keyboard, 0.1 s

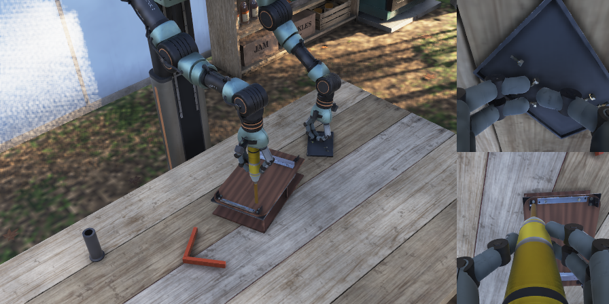R -1 990 1148, 1 100 2, -86 0 50, 24, tips 0 -21 145, 12 21 146, -12 19 147. L 236 1243 1583, -17 98 -7, 59 4 -81, 6, tips 0 12 129, 12 -11 131, -12 -11 130. Base. Camera 2012, -5 63 78, 100 8 0

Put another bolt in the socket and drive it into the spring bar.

R> x15 L> f2 s1 x6 thumb 0 -3 0 index 0 4 0 middle 0 4 0
